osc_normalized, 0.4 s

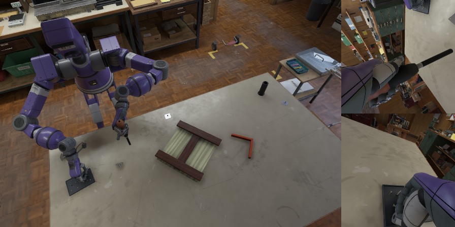R 581 -186 5, 7 20 -98, 94 -33 0, 0, tips 18 40 104, 19 54 105, 7 44 70, -10 41 62. L 631 132 311, 87 36 -34, -34 93 12, 0, tips 65 -96 78, 22 -34 77, 6 -29 70, -11 -29 67. Base. Camera 1177 169 1119, -58 19 -79, 37 93 -5

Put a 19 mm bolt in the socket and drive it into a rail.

[0.003, -0.001, -0.034, 0.000, 0.000, 0.000, 1.00, -0.008, -0.032, 0.019, -0.009, 0.034, 0.018, -0.004, -0.002, 0.036, 0.000, 0.000, 0.027, 0.000, 0.000, 0.000, 0.000, 0.000, 0.000, 1.00, 0.000, 0.000, 0.000, 0.000, 0.000, 0.000, 0.000, 0.000, 0.000, 0.000, 0.000, 0.000, 0.000, 0.000, 0.000]
